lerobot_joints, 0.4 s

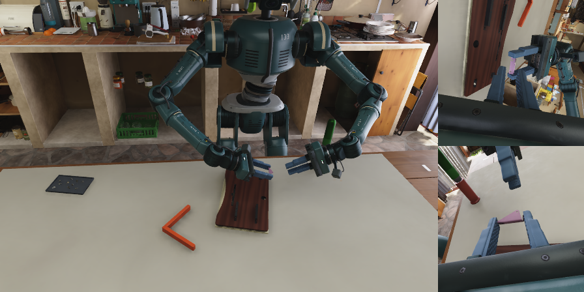R joints 55 41 -84 82 -36 43 -89, 468 -46 889, 0 93 -38, 99 -5 -12, 39. L joints 58 35 -78 76 -48 53 2, 488 26 915, -9 -89 -45, -9 -45 89, 18. Torso joints 447. Base. Camera 1274 -316 1543, -83 10 -55, 10 99 2
{"right_j1.pos": 54.5, "right_j2.pos": 41.0, "right_j3.pos": -83.7, "right_j4.pos": 81.6, "right_j5.pos": -36.0, "right_j6.pos": 43.2, "right_j7.pos": -88.8, "right_grip.pos": 35, "left_j1.pos": 57.7, "left_j2.pos": 34.6, "left_j3.pos": -77.8, "left_j4.pos": 76.2, "left_j5.pos": -48.4, "left_j6.pos": 52.7, "left_j7.pos": 1.8, "left_grip.pos": 16, "t1.pos": 446.9, "forward.pos": 0.0, "left.pos": 0.0, "turn_left.pos": 0.0}

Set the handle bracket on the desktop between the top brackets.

{"right_j1.pos": 51.6, "right_j2.pos": 34.9, "right_j3.pos": -79.6, "right_j4.pos": 76.2, "right_j5.pos": -33.6, "right_j6.pos": 44.2, "right_j7.pos": -99.3, "right_grip.pos": 30, "left_j1.pos": 57.5, "left_j2.pos": 34.5, "left_j3.pos": -77.8, "left_j4.pos": 75.9, "left_j5.pos": -48.3, "left_j6.pos": 52.8, "left_j7.pos": 1.5, "left_grip.pos": 11, "t1.pos": 448.7, "forward.pos": 0.1, "left.pos": 0.0, "turn_left.pos": 0.0}
